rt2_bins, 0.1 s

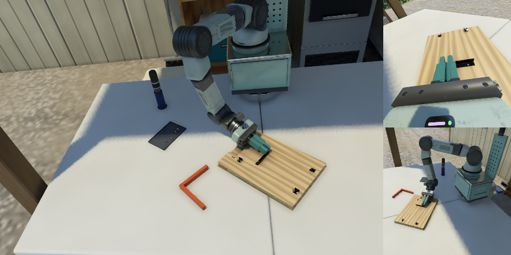R 422 2 805, 58 74 -33, 79 -61 0, 6. Camera 1205 -51 1654, -72 -19 -67, -10 98 -16

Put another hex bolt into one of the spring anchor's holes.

0 128 127 128 128 128 128 241
